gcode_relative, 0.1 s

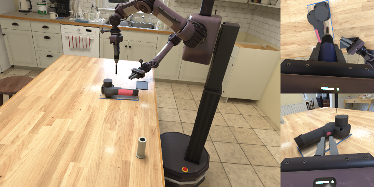R 493 45 95, 25 96 -14, 97 -26 0, 10. L 563 158 311, -12 -2 -99, 13 -99 0, 32. Base. Camera -25 1327 725, 28 -83 -48, -93 -36 9

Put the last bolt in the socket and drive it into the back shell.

T1 G91 G1 X0.0 Y0.0 Z0.0 A0.0 B0.0 C0.0 S9.9
T2 G91 G1 X13.1 Y17.0 Z-1.8 A0.0 B-0.1 C2.5 S0.0
